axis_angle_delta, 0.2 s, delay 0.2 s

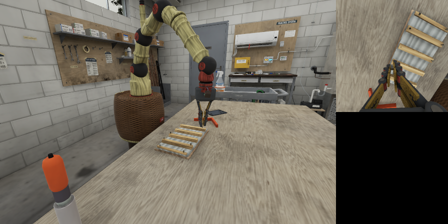R 564 -233 855, -4 3 -100, -93 -36 3, 6. Base. Camera 716 -967 1141, -41 86 -29, 91 42 -3

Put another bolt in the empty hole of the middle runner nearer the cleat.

position: -0.8 -6.8 -1.5; rotation: 0.93 0.37 -0.03 19.2; gripper: 0.4
base: 0.0 0.0 0.0
